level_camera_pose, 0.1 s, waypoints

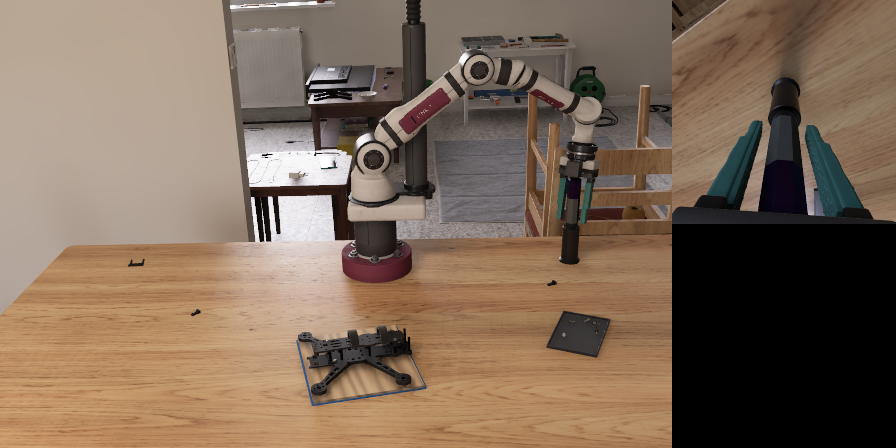R 516 714 1688, -12 98 -14, 78 1 -63, 46. Camera 830, -2 38 92, 100 6 0
R629678672488598486578501437046

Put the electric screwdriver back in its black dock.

hold
